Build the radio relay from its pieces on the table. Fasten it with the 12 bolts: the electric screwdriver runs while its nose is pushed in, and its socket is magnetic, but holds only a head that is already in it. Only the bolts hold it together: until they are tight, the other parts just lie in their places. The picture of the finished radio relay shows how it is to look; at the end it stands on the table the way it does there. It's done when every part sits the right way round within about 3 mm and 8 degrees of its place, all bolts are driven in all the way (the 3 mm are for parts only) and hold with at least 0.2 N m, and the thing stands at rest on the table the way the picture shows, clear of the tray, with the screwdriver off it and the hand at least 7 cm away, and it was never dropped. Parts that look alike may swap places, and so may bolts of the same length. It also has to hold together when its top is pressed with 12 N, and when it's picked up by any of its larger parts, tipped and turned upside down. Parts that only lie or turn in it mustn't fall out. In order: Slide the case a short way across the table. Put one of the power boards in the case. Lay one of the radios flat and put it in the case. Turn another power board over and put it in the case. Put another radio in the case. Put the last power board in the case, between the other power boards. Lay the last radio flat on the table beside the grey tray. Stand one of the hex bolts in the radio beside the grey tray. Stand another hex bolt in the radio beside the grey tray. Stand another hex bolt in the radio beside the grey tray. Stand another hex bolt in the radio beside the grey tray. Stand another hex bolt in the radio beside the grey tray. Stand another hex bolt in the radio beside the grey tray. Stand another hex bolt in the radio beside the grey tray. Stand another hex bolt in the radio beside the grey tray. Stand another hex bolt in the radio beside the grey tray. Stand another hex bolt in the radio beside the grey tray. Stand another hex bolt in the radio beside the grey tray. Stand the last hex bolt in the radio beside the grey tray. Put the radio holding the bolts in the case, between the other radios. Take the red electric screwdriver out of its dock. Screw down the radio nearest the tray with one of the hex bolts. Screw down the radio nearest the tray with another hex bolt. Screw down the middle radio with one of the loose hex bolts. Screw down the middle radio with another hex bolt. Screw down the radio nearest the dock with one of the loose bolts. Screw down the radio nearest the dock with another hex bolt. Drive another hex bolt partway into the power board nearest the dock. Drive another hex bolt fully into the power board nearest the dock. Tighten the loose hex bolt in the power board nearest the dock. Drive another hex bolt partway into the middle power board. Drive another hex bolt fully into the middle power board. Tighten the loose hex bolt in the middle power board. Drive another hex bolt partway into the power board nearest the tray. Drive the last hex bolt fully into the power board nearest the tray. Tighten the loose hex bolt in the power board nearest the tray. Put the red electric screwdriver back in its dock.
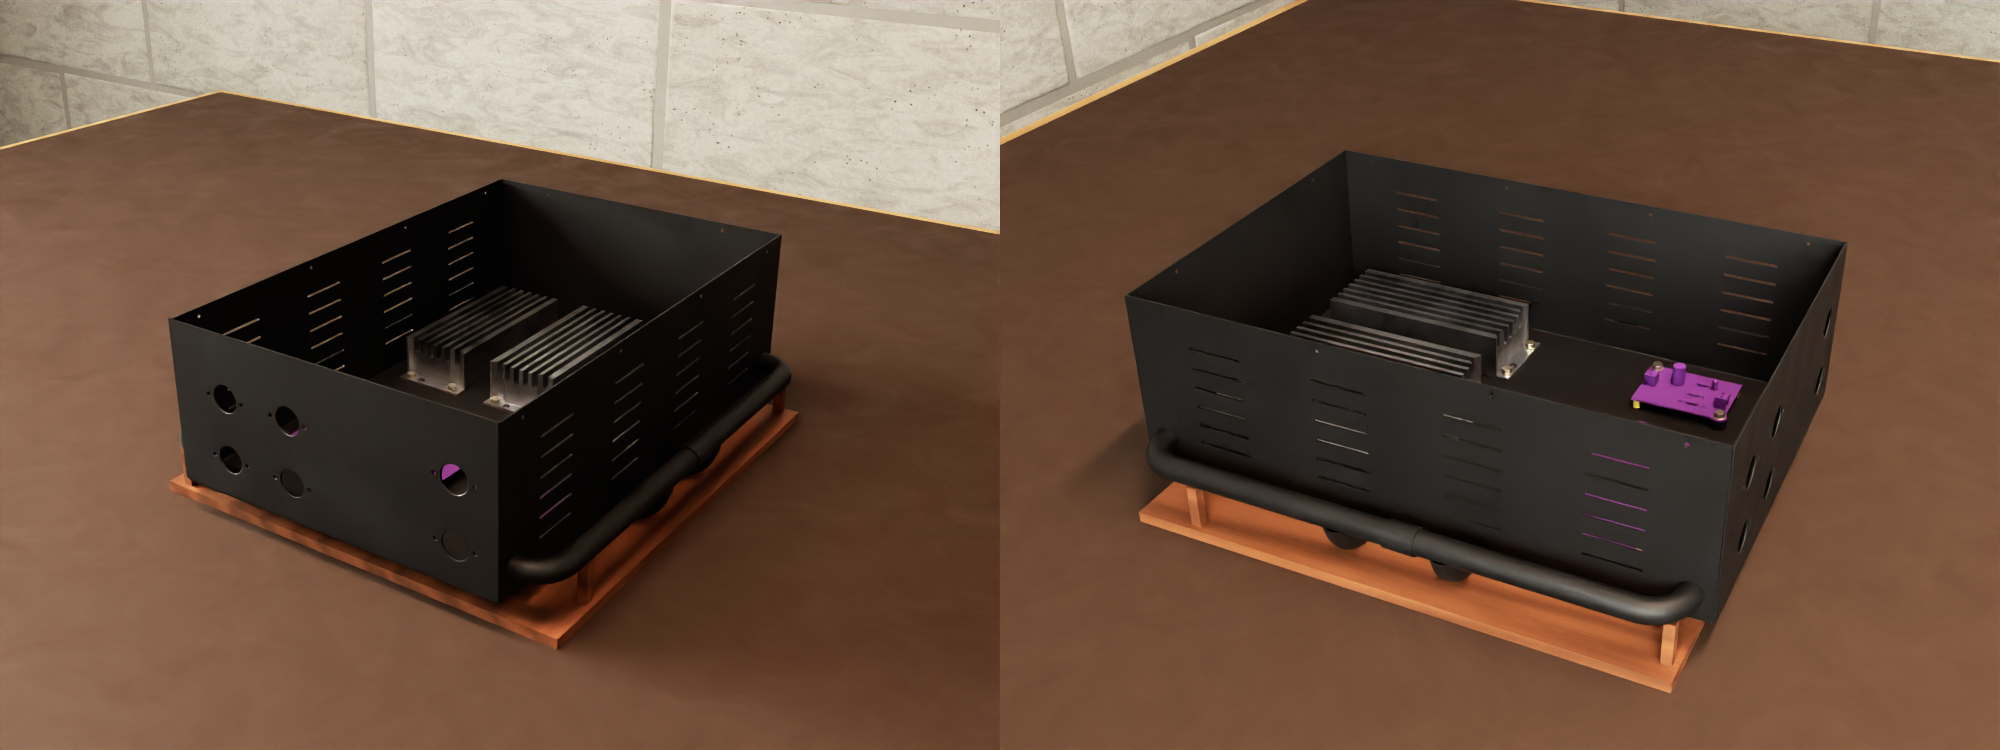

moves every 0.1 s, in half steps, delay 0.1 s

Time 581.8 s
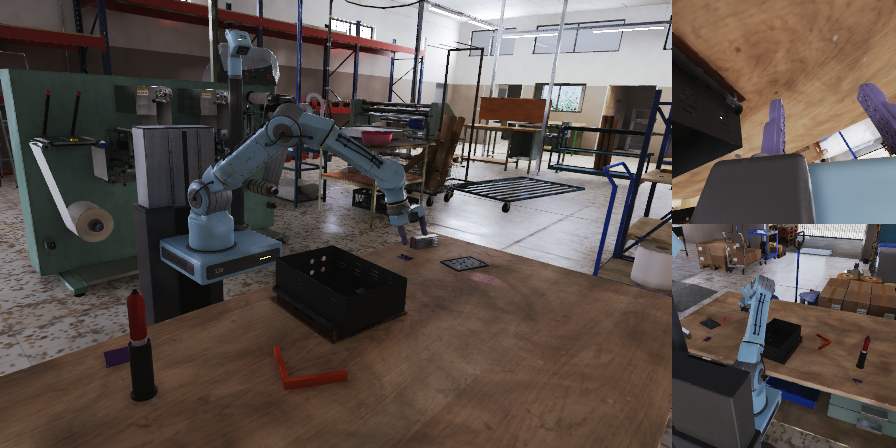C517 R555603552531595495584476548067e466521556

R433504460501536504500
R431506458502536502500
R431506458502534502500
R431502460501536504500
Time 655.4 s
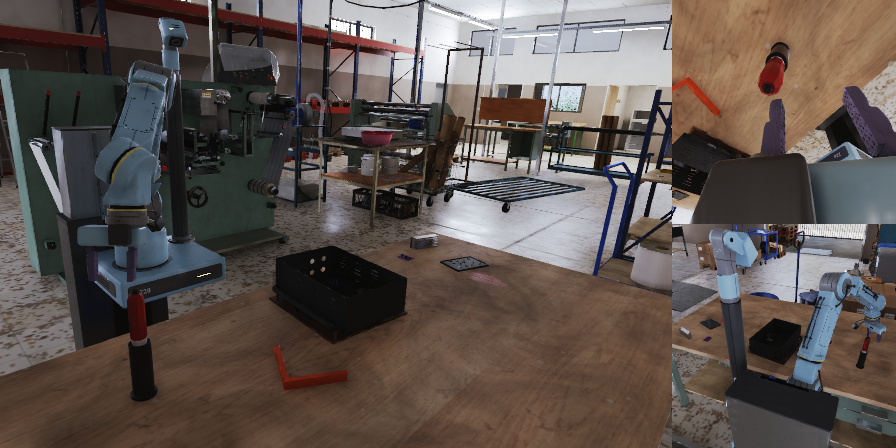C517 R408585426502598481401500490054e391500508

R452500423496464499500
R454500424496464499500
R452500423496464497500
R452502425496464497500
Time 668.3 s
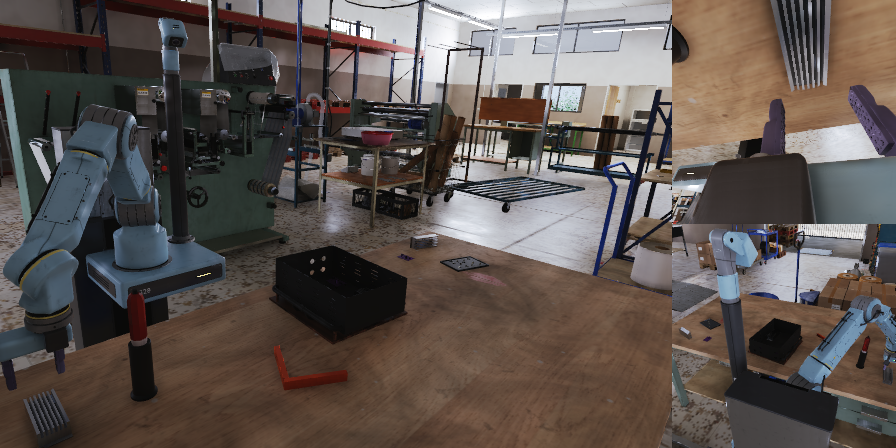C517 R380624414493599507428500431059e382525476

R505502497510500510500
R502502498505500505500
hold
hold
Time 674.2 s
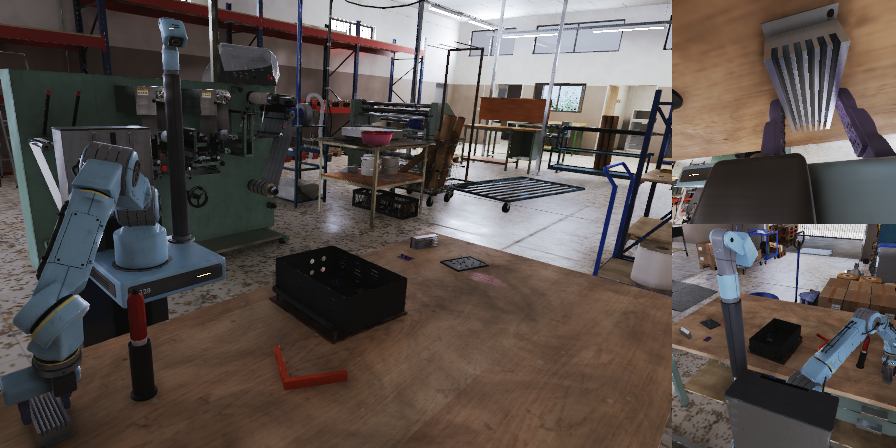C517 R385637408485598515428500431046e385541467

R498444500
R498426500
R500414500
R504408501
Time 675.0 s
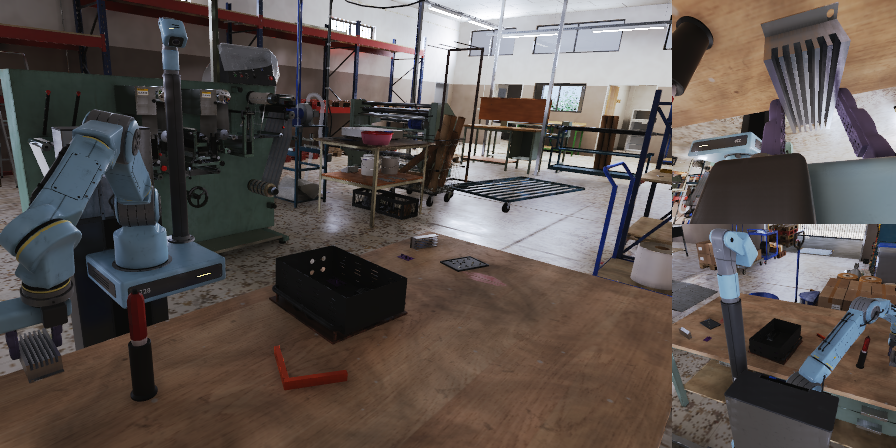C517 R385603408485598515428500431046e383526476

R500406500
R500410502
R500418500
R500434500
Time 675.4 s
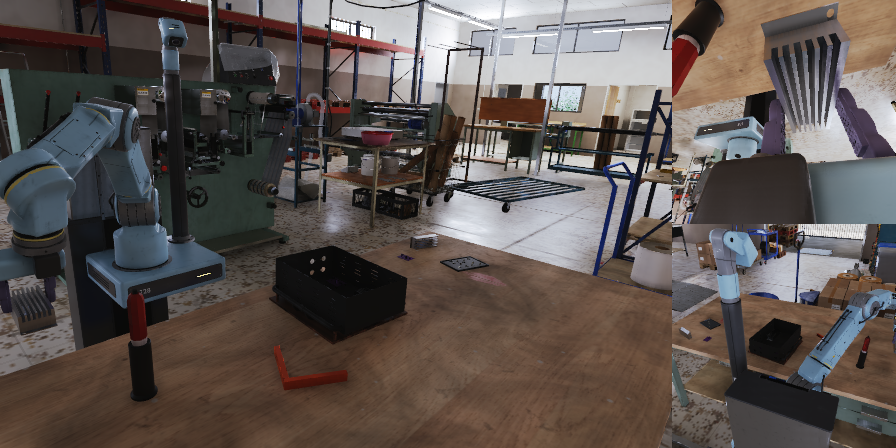C517 R385584408485598515428500431046e382520480

R500456500
R500474500
hold
hold
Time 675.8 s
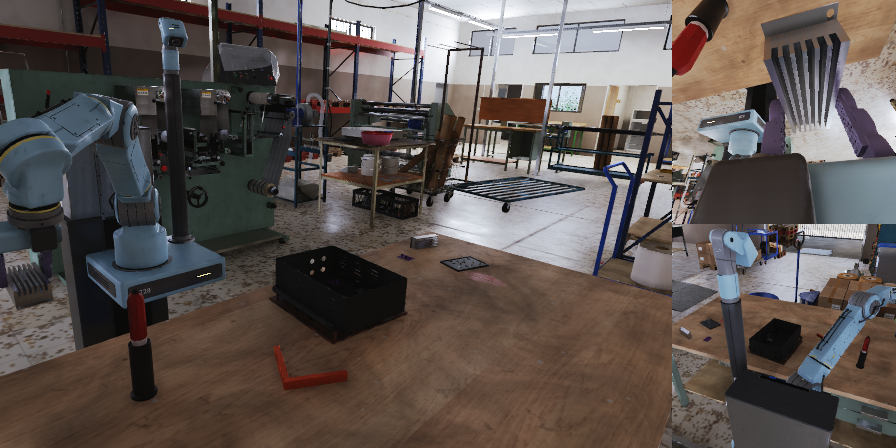C517 R385575408485598515428500431046e381519481

hold
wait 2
B500502500
B499511500
B499526500
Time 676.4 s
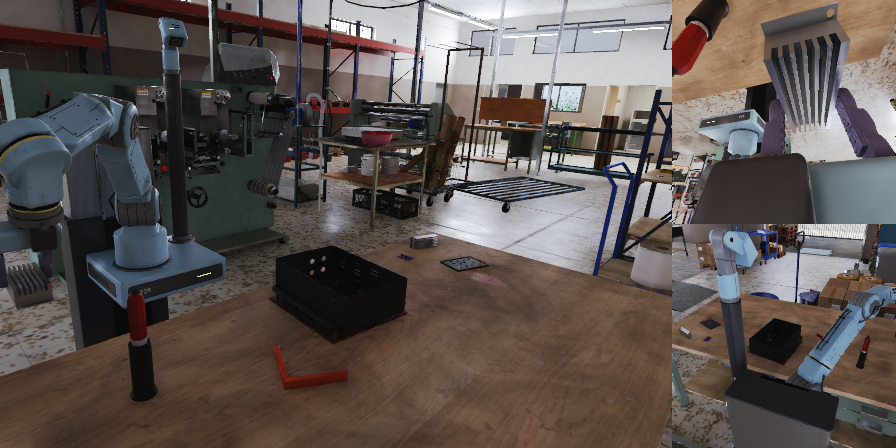C517 R385575408485598515428500431046e381519481

B500541500
B500549499
B500549499
B500542500
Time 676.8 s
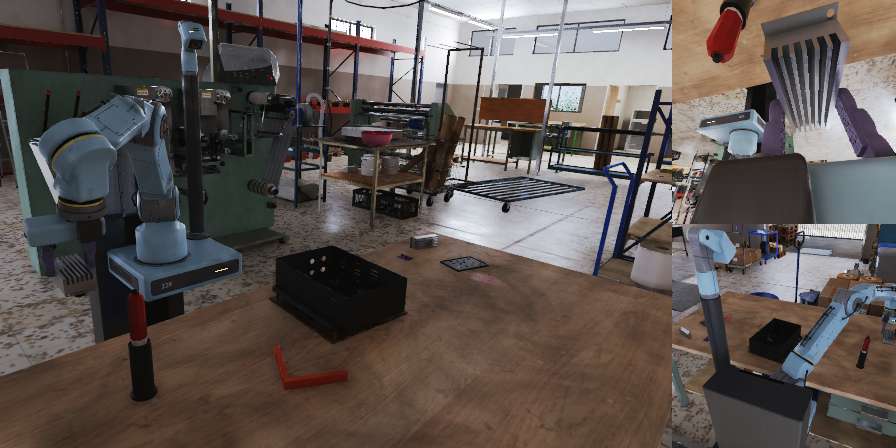C517 R398575421485598515428500431046e392519492

B499530500
B500514500
hold
hold
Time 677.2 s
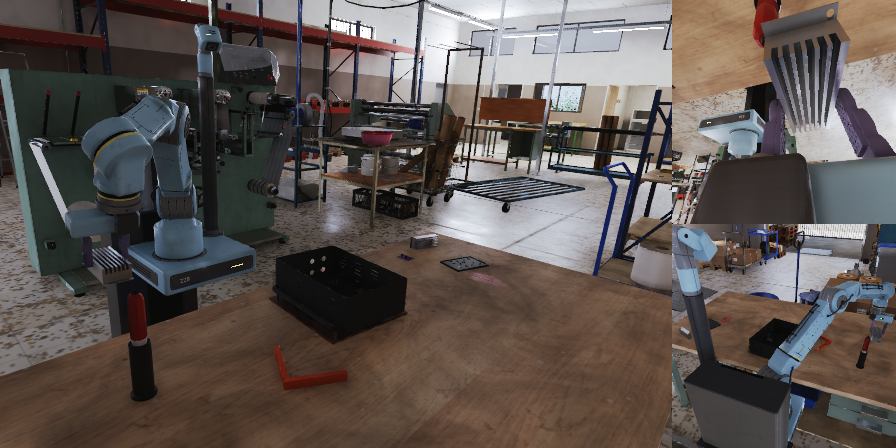C517 R405575429485598515428500431046e401519502

hold
hold
hold
hold
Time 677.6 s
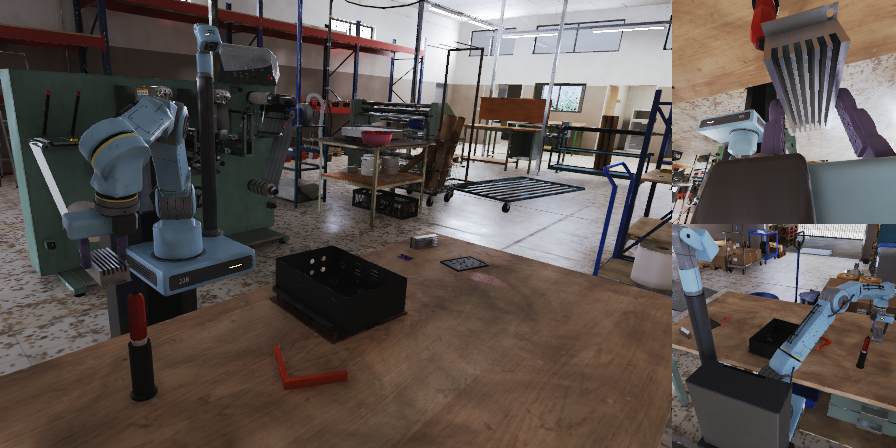C517 R405575429485598515428500431046e401519502

hold
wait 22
R505500503
R514502511
R530506522498500502500
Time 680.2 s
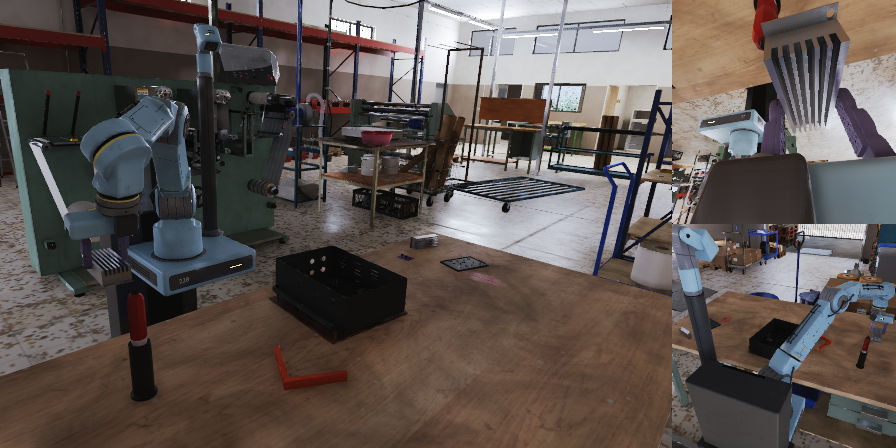C517 R406576429485598515428500431046e401519502

R549512538497500504500
R566518550497502505500
R572522557495502505500
R576522558495502503500
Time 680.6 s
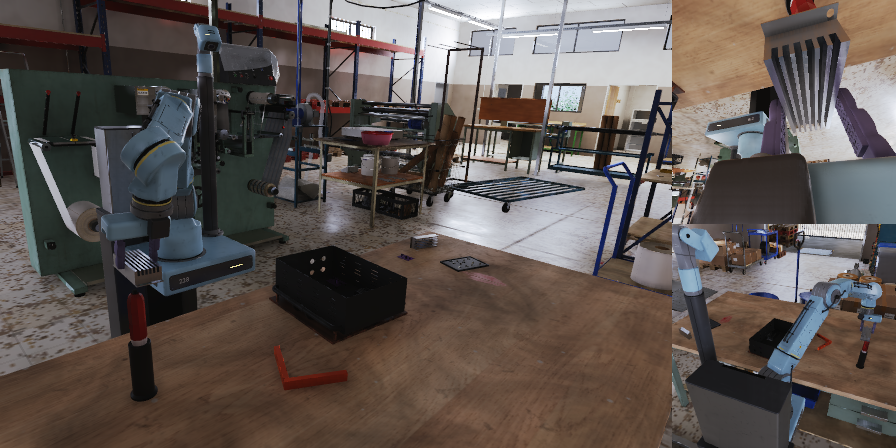C517 R417579438483598513427497432046e407514508

R578520558497502504500
R580520559497502505500
R578518558495502505500
R578520558497502505500
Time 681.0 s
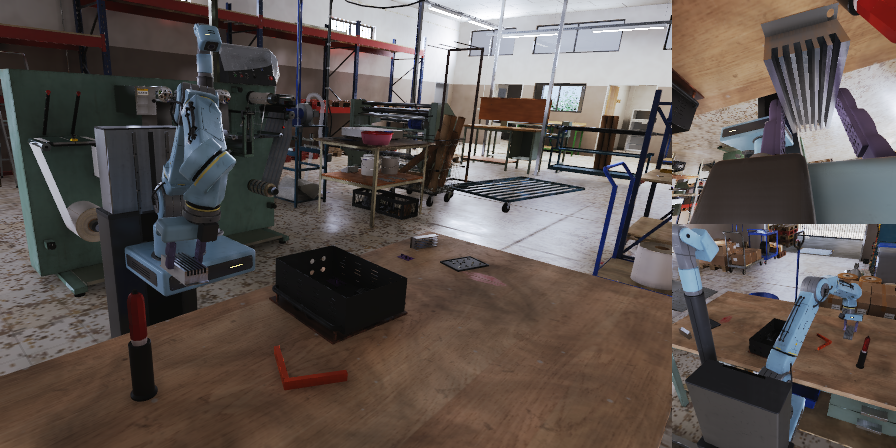C517 R434584451480597511426492433046e415510517

R578522560497500505500
R578522560497500505500
R579522563495502503500
R578522560495502503500
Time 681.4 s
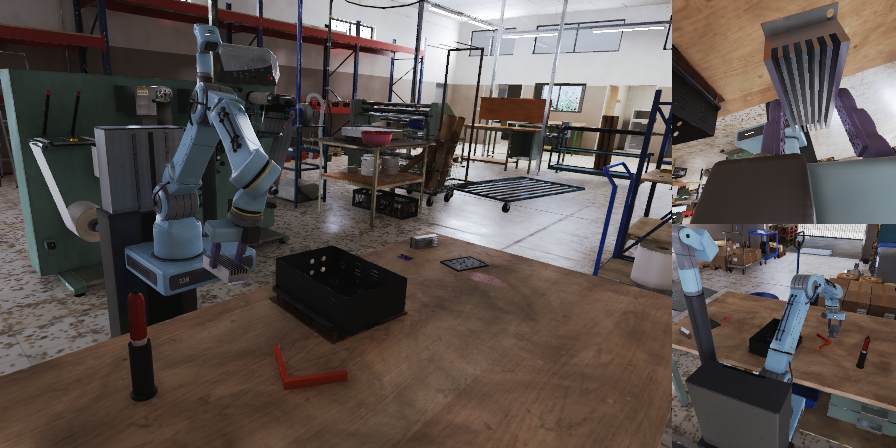C517 R451589464477597508426488434046e424509525

R575520562497502505500
R575520562497502505500
R576522560497502505500
R578520558497500504500
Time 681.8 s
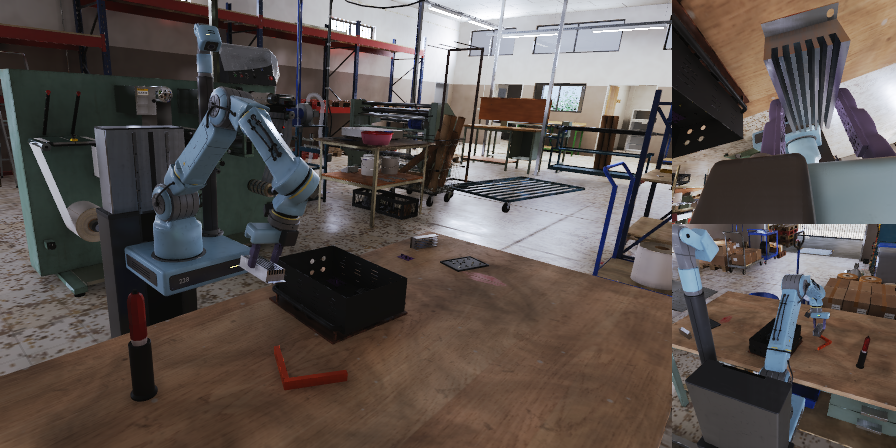C517 R468594478473596506426483435046e433511532

R580520557495500503500
R577522554495502505500
R577524554497502505500
R576524556497502504500
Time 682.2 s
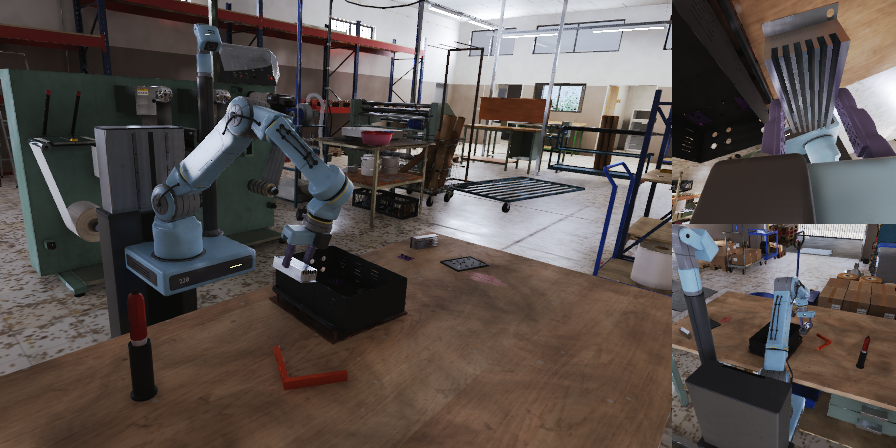C517 R485599490470595503426479437046e443516538

R574522558497502504500
R574526560497502505500
R570538557495502505500
R555554544
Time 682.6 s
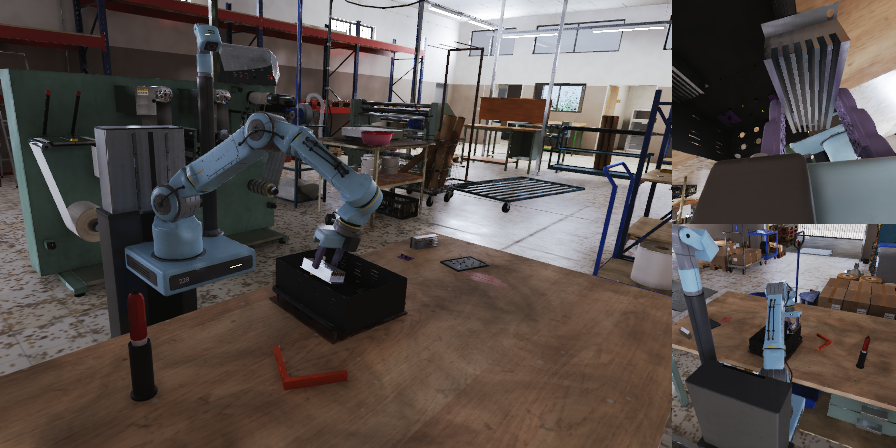C517 R502605503467594501425475438046e454525543

R532574525
R513582509
R502574502
R496552497
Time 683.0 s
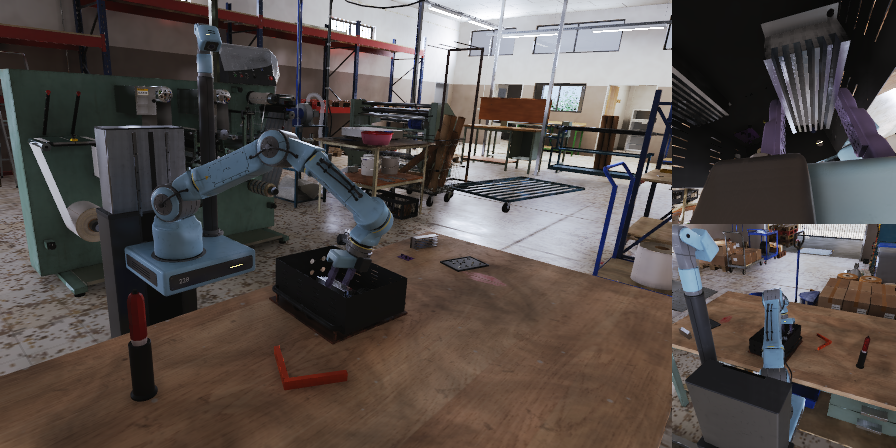C517 R508622508467594501425474439046e462536545

R495536495500500502500
R495522497
hold
hold
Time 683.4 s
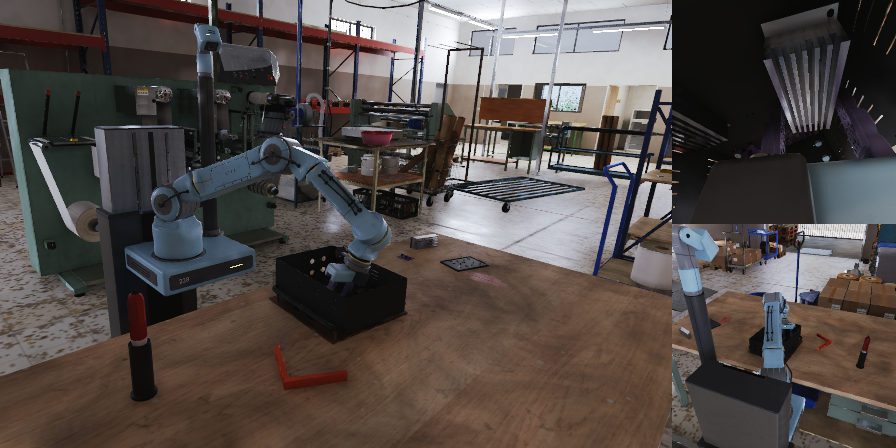C517 R507629507466594500426473439046e464541544

hold
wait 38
R502500498
R506502491
R510504482
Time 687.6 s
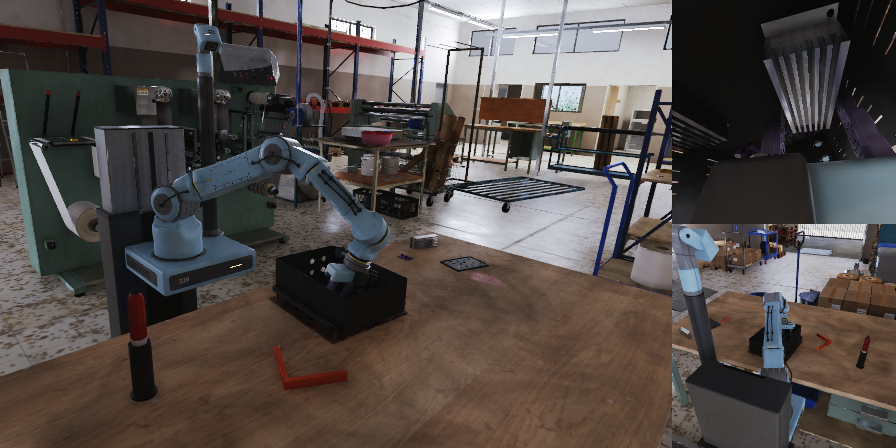C517 R508629507466594500426473439046e464541544

R513506476
R513506476
R507508485
R503508495498500498500
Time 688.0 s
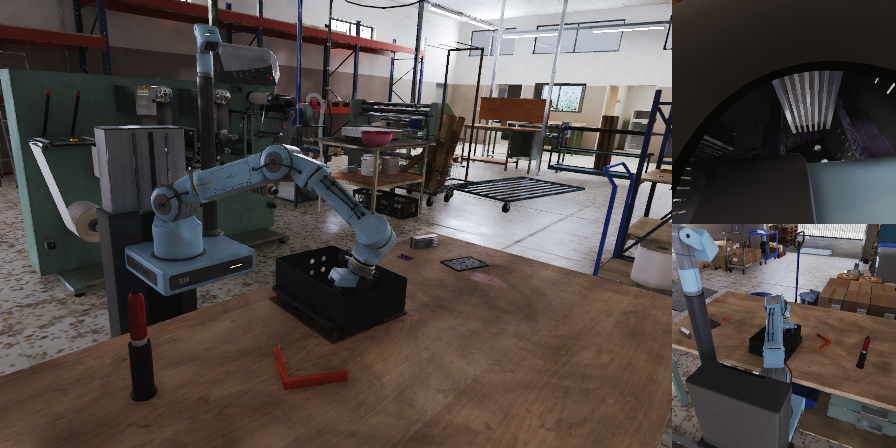C517 R510630502466594501426473439046e465546541

R500508500
hold
R500500500
hold
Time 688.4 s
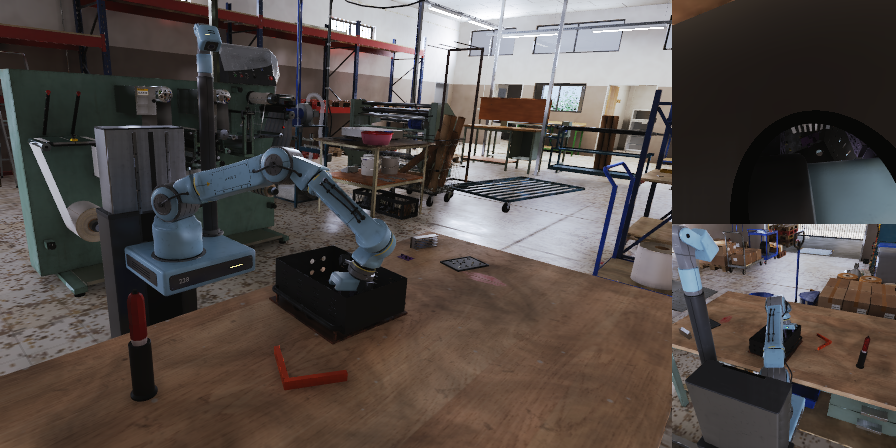C517 R510632502467594500425474439046e465547540

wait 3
R500500500500500500515
R500500500500500500506
hold
hold
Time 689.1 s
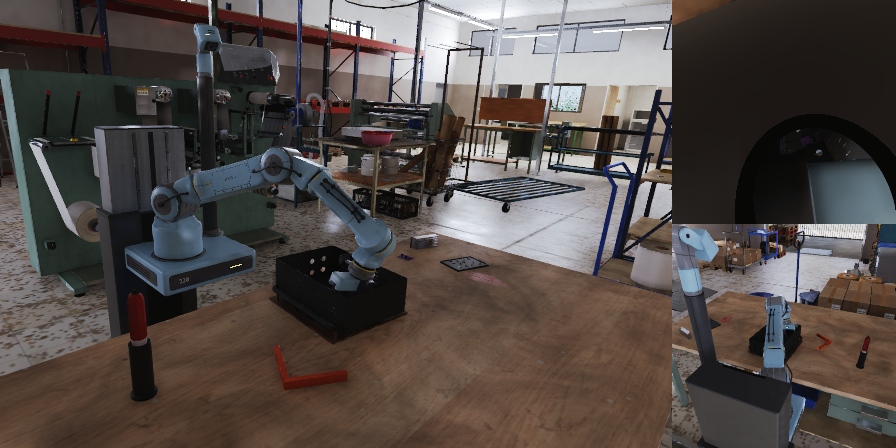C517 R510632502467594500425474439051e465547540

hold
hold
hold
R501492504
R502482511
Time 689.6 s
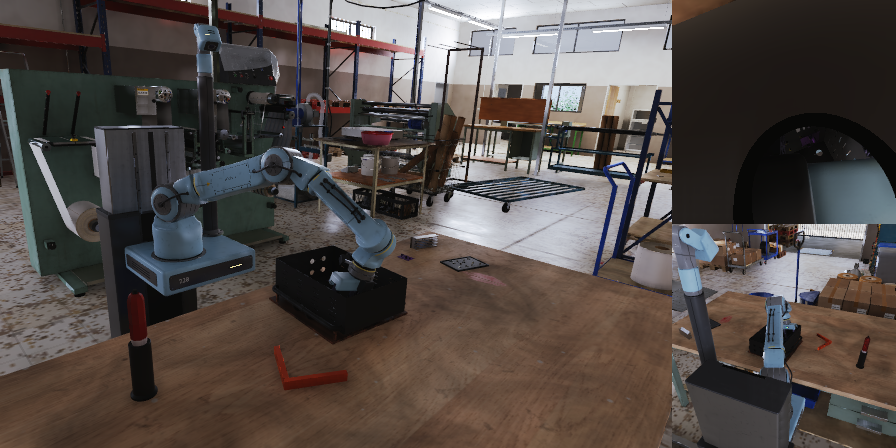C517 R510632502467594500425474439052e465547540

R498470518
R495462524
R494466519
R498478512
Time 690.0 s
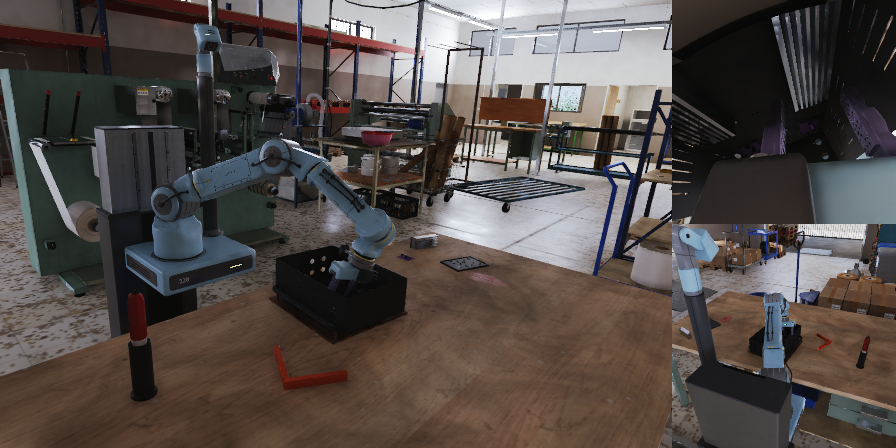C517 R510625506467594500425474439052e464542543

R499490506
hold
hold
hold
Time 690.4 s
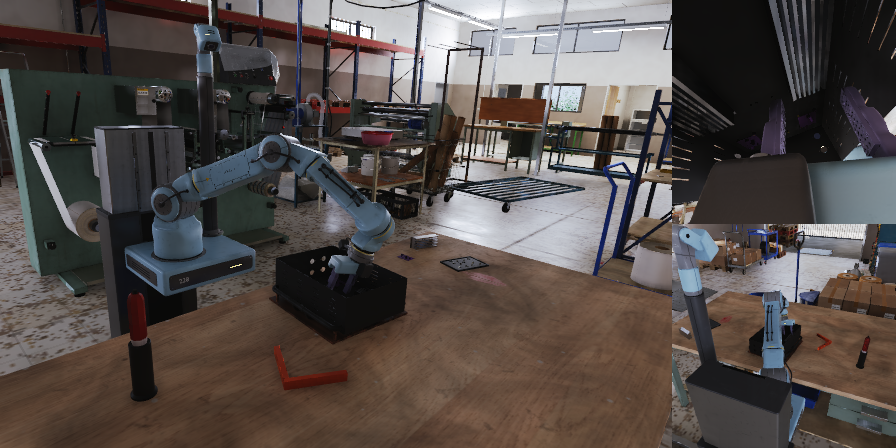C517 R510623507467594500425474439052e463539544

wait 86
R500496500
R498486500
R498468500
R498448502
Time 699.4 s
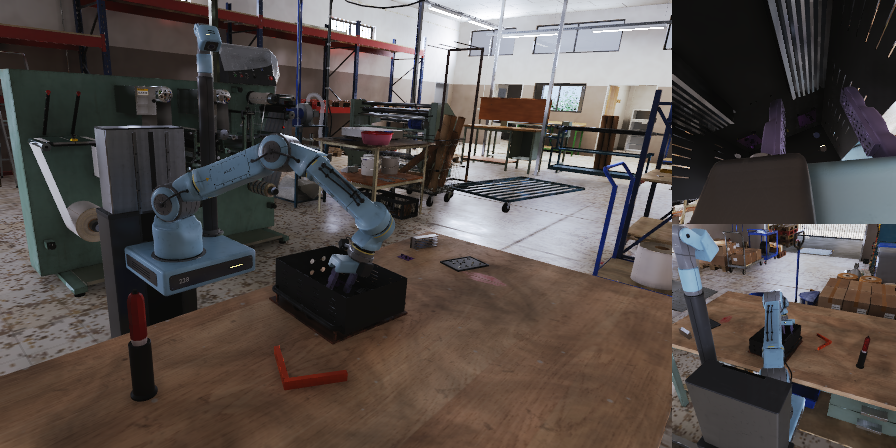C517 R510622507467594500425474439052e463538544

R498436502
R500430500
R500442500
R500462500
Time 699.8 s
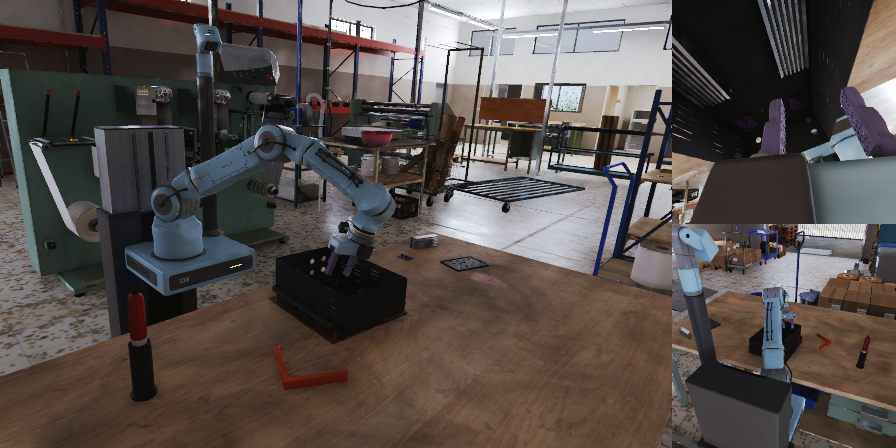C517 R509609507467594500425474439052e460532546

R500478500
hold
hold
hold
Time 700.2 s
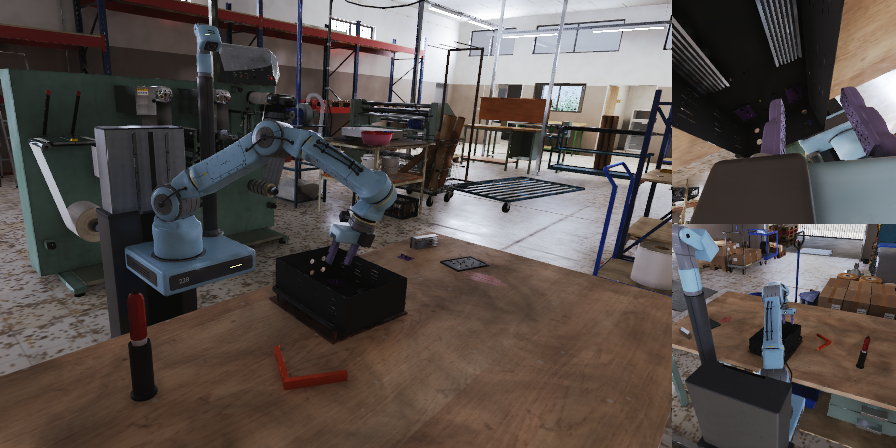C517 R509603507467594500425474439052e459530546

hold
hold
B500503500
B499512500
R502500500 B499524500
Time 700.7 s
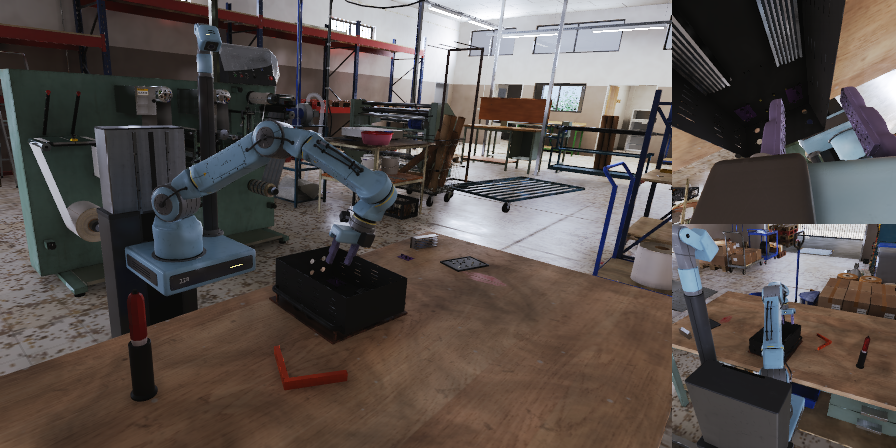C517 R510603508467594500425474439052e459530546

B500536499
B500546499
B500554499
B499559499
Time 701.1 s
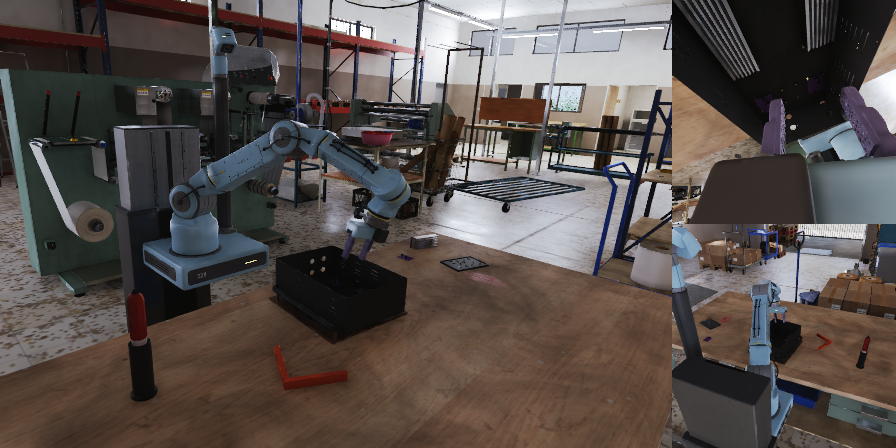C517 R521603520467594500425474439052e469530557

B499561499
B500561499
B499555499
B499550499
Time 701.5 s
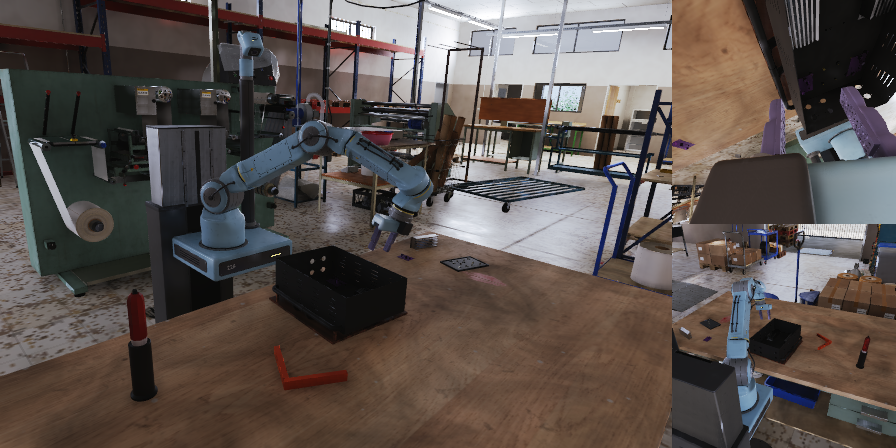C517 R540603538467594500425474439052e487530575

B500541499
B500528499
B499516499
hold
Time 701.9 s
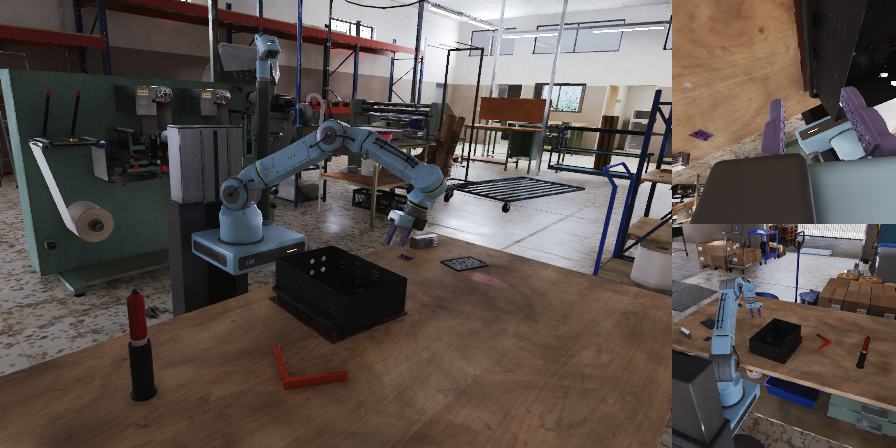C517 R550603549467594500425474439052e500530588

hold
hold
hold
hold
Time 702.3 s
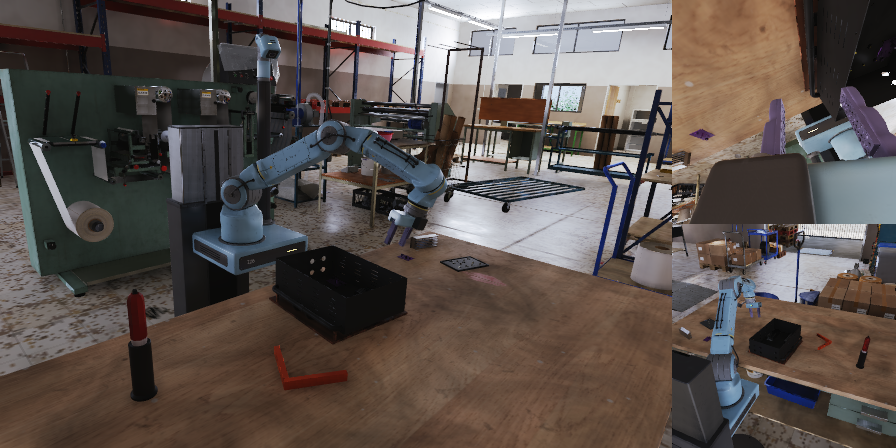C517 R550603550467594500425474440052e500530589

hold
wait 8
R502500502500502500511
R502504509500504500500
R505508517500510498500
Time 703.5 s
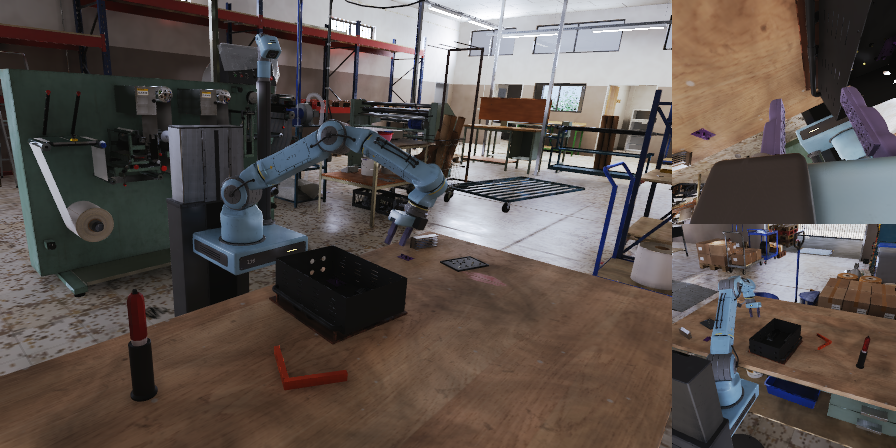C517 R551603550467594501424474440057e501530589

R510512533501518496500
R516516544501526494500
R518520553501530494500
R519522557501534494500
